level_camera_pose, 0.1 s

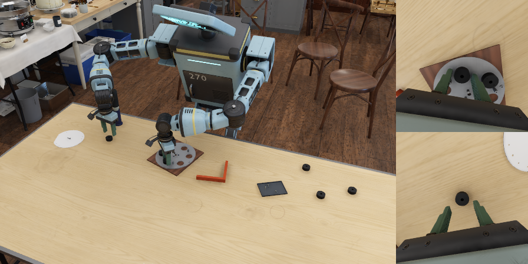R -461 1041 1464, 0 100 1, -86 0 51, 52. L -151 1062 1265, -1 100 0, -38 0 93, 45. Base. Camera 1090, 0 58 81, 100 0 0
R385760616500600501414500551052 L462766566499600500462500593045 B500500500

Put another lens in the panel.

R384763615500600501406500533048 L462763566
